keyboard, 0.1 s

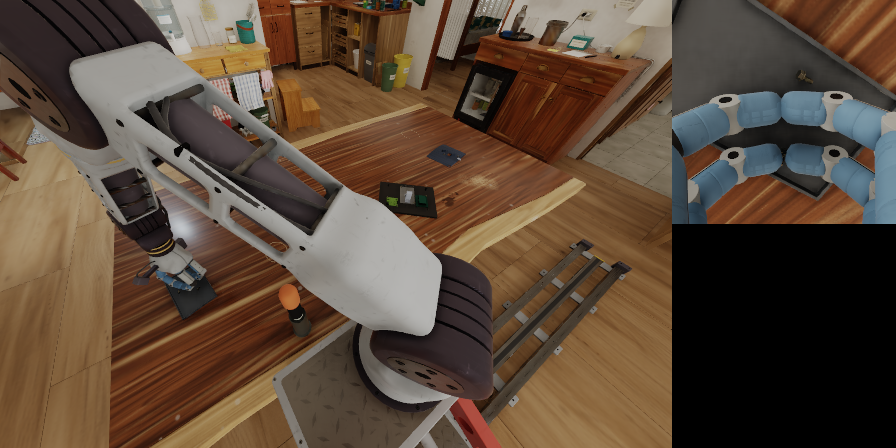R -431 611 289, -1 99 -14, -97 2 22, 0, tips 19 -8 130, 18 6 130, -18 8 131, -18 -9 131. Base. Head -34 50. Camera 1383, 0 77 64, 100 0 0

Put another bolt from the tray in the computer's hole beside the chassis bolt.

-
